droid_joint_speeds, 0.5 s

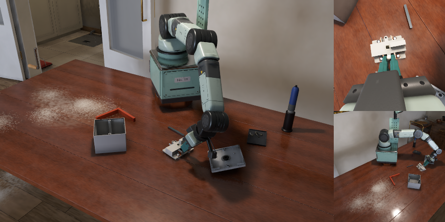R joints -93 79 -10 54 -6 80 153, 77 479 46, 26 -54 -80, -89 -46 2, 11. Camera 419 1519 820, -21 -85 -49, -97 24 1

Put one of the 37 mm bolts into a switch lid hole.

[0.00, 0.02, 0.00, -0.02, 0.00, 0.00, 0.00, 1.00]
